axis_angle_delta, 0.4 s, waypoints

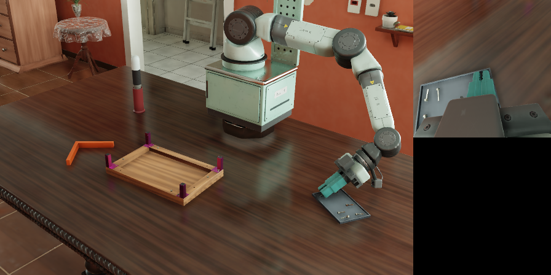R 229 445 22, 66 -46 -59, -57 -82 0, 5. Camera 1365 983 815, -67 -58 -46, -65 76 0

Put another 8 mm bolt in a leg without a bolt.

position: 0.1 0.0 0.9; rotation: 0.87 0.48 0.08 0.1; gripper: 0.5
